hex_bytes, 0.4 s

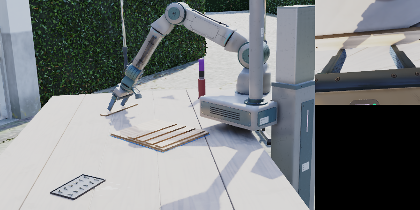R -232 556 2167, -47 81 34, -59 0 -81, 90. Base. Camera 574, -1 25 97, 100 4 0

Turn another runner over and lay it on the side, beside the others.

8E180877D8008008002F4800800800
